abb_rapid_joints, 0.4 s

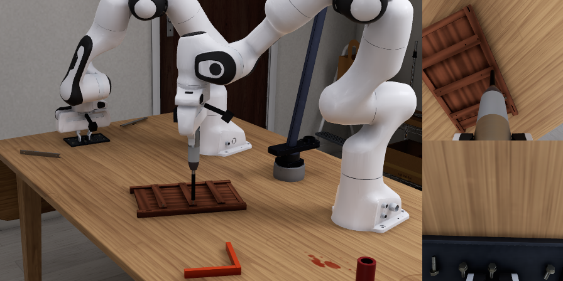R joints 2 35 -36 136 55 24 12, 410 -674 17, 0 0 -100, 100 -5 0, 11. L joints -66 21 105 142 -28 47 15, 413 71 220, -1 1 -100, 71 71 0, 32. Camera 1359 1529 774, -54 -78 -31, -83 56 2
T_ROB_R: MoveAbsJ [2.3,35.0,-36.2,136.0,55.0,24.4,11.6], vmax, fine, tool0;
T_ROB_R: g_MoveTo 11.2;
T_ROB_L: MoveAbsJ [-65.7,20.6,104.5,142.4,-28.1,47.2,14.8], vmax, fine, tool0;
T_ROB_L: g_MoveTo 32.2;

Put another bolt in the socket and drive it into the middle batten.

T_ROB_R: MoveAbsJ [2.0,35.2,-35.9,135.9,55.3,24.3,11.3], vmax, fine, tool0;
T_ROB_L: MoveAbsJ [-65.8,20.7,104.7,142.3,-28.1,47.4,14.8], vmax, fine, tool0;
T_ROB_L: g_MoveTo 0.4;
